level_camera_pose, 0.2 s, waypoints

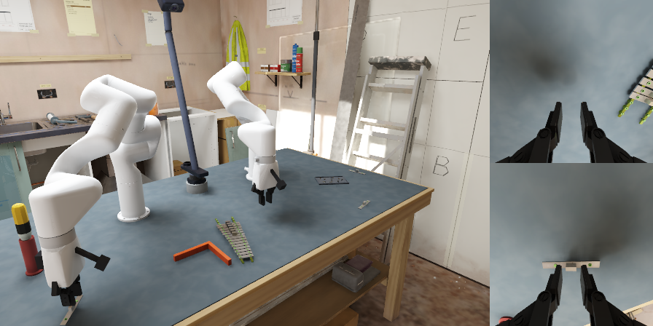R -449 558 688, 0 100 1, 3 0 -100, 27. L 68 532 1182, -1 100 0, -82 -1 -57, 27. Camera 613, -1 31 95, 100 2 0
R388639422500600501503500400027 L517633546499600500418499443027

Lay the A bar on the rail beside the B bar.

R388639422500600500504500400027 L550633561500600500441500419027
